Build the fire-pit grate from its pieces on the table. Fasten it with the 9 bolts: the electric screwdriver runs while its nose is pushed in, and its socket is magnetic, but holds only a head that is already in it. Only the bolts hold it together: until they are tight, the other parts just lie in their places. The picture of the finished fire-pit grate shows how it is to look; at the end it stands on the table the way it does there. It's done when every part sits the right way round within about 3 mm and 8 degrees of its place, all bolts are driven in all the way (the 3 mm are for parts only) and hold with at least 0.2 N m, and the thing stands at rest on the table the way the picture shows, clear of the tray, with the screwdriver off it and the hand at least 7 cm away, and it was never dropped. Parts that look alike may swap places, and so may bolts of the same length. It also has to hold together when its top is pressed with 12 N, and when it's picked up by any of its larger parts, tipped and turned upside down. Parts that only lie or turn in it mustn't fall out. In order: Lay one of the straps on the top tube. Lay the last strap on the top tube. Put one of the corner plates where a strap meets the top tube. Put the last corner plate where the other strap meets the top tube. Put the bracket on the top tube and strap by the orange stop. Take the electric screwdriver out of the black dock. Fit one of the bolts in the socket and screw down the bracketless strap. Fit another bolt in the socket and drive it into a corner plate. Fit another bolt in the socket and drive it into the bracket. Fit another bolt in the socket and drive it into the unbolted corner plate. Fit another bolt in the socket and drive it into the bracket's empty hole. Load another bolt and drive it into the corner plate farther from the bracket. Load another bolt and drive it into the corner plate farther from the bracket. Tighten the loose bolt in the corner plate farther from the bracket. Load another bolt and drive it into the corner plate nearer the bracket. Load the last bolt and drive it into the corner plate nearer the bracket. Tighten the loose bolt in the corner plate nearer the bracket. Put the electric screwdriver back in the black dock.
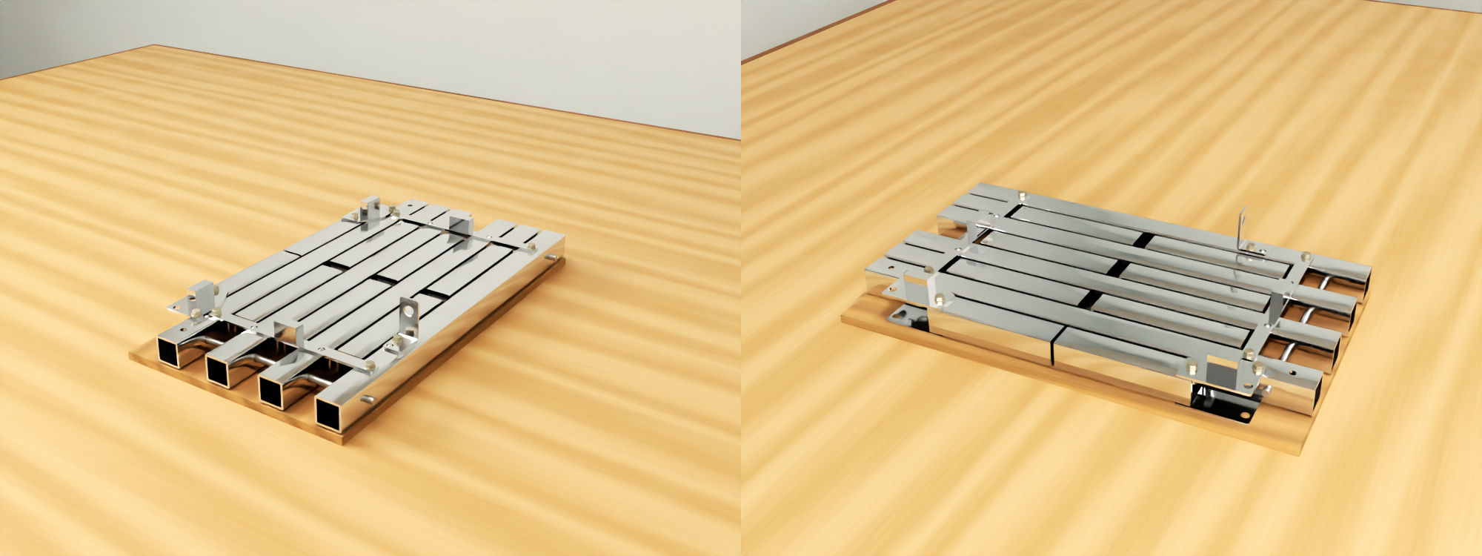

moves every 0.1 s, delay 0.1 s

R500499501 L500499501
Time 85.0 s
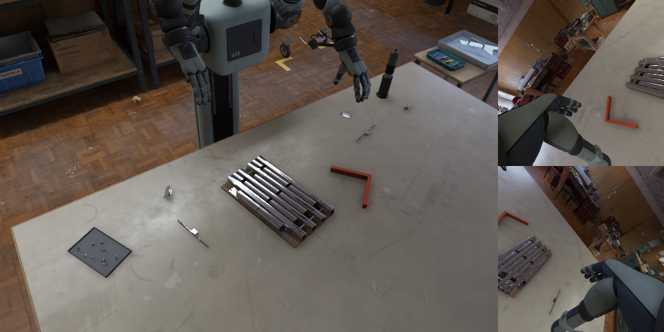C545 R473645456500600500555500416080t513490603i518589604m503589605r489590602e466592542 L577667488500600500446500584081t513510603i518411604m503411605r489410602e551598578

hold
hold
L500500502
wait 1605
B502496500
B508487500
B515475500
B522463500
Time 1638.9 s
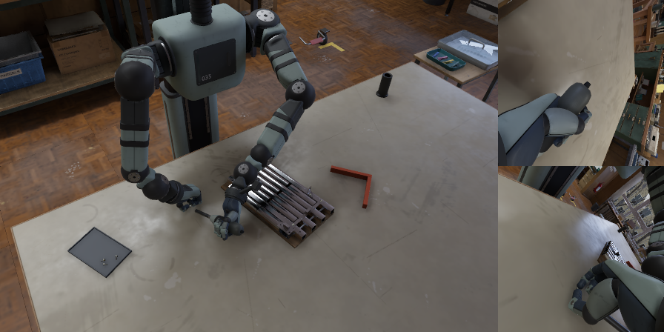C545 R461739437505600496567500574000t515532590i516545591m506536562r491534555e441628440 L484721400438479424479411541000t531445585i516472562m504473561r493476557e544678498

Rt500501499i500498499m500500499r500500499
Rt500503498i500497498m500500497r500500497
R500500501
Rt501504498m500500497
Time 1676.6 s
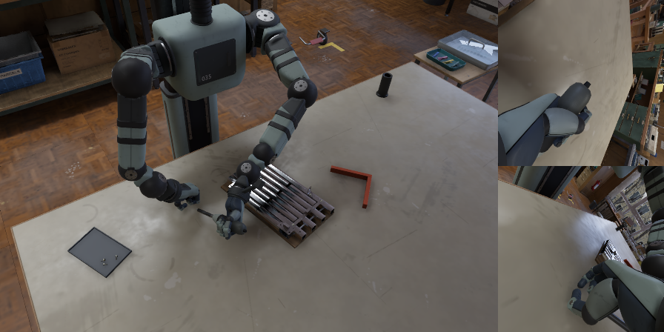C545 R459734435504600495574500567000t516530590i515549591m506536558r491535552e438624441 L488714399435478428478414546000t531445585i517472562m505473561r493476557e547675498

R481489482501524499500t499497500i500503500m499500504r500499503 L508459518484511486500
R478493480501528500500m500500502r500500503 L504459525479511484500i501492482e525480510
R479495480501529500500m500500502r500500502 L501464528477510483500
R480497481500529500500m500500502 L501468529476507482500
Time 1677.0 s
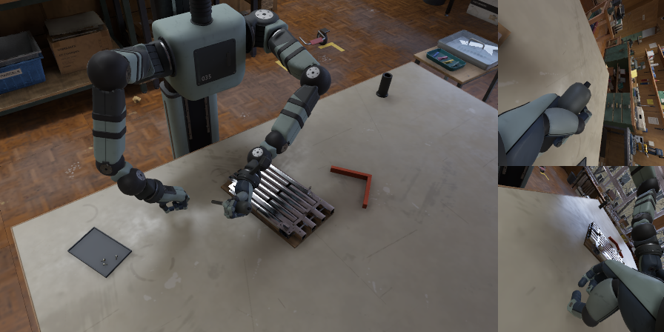C545 R450732426503600495595499532004t515528590i515552592m505536561r491534555e424622441 L489699409420476445468439572000t531445585i516472562m505473561r493476557e557666502

R481497482500529499500 L500469529475504482500
R482497483500529499500 L499471531475501482500
R483497484501529500500 L498474535476499482500
R483497485501529500500 L499478539477496482500
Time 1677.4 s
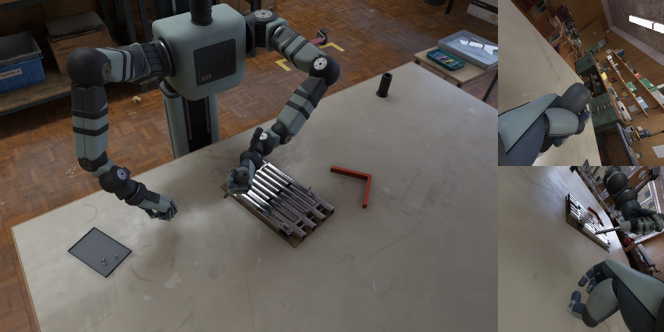C545 R443731419502600495600498496004t515527590i515552592m505536562r491534555e414621443 L488689421414480453459472587000t531445585i516472562m505473561r493476557e562660505

R484496485500529500500 L500484542480494483500
R484496485500530500500 L499490541483493485500
R484496485500529499500 L498497536487493488500
R483497485501529499500 L497508526492495492500
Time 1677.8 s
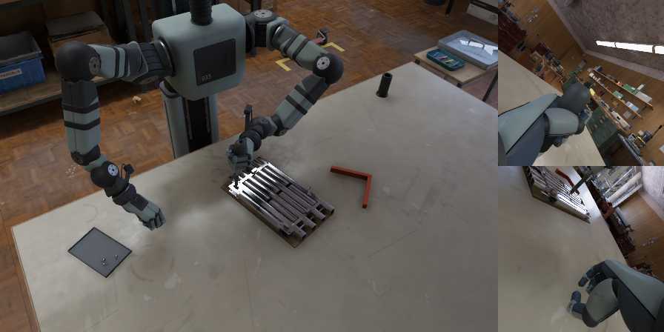C545 R435730411501600496586497450004t515527590i515552592m505536562r491534555e408619446 L488685438416488447447506584000t531445585i516472562m505473561r493476557e564662507

R483497485501529500500 L497515516496497495500
R483497484500529500500 L498516508498499498500i502492482
R483497484500529500500 L500513504m499490485
R483497485501529500500 L500506502
